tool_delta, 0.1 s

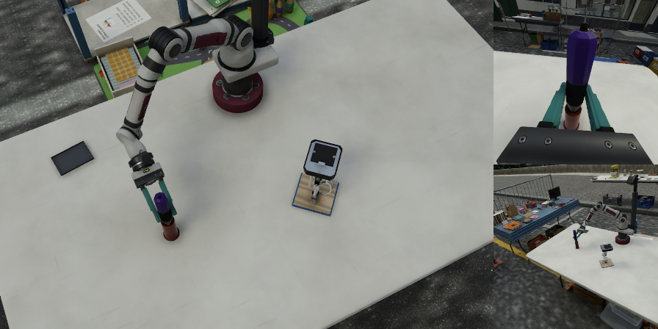R -229 1372 640, 43 35 -84, -89 0 -46, 34. Camera 1519, -1 87 50, 100 1 0

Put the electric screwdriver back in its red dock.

R496500501500500500467
